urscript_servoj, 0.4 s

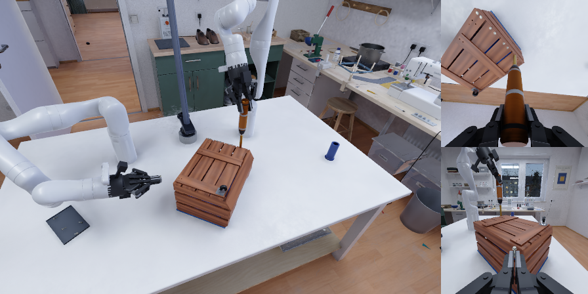R joints -67 79 -64 111 -15 50 120, 422 -224 184, 0 99 -15, 100 0 0, 2. L joints 40 -10 -13 111 25 66 111, 336 154 368, 48 6 -87, -14 99 -1, 31. Camera 1016 -216 807, -71 29 -64, 36 93 3
servoj([-1.1754, 1.3761, -1.1147, 1.9420, -0.2566, 0.8737, 2.0920]) # right
rq_move(249) # right
servoj([0.6960, -0.1808, -0.2273, 1.9436, 0.4353, 1.1449, 1.9390]) # left
rq_move(164) # left

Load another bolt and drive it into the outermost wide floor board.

servoj([0.6970, -0.1792, -0.2237, 1.9125, 0.4254, 1.1778, 1.9597]) # left
rq_move(252) # left
